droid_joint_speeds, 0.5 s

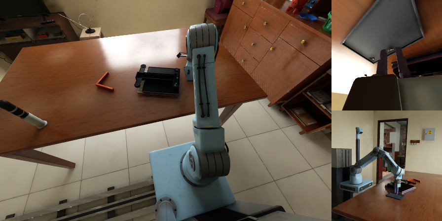R joints 7 51 -14 76 -4 64 80, 657 -164 31, 0 0 -100, -84 54 1, 18. Torso joints 403. Base. Camera 8 168 616, 52 -13 -84, -24 -97 0

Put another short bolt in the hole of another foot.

[0.00, 0.03, 0.01, 0.01, 0.02, -0.05, -0.01, 0.75, 0.000, 0.000, 0.000, 0.000]
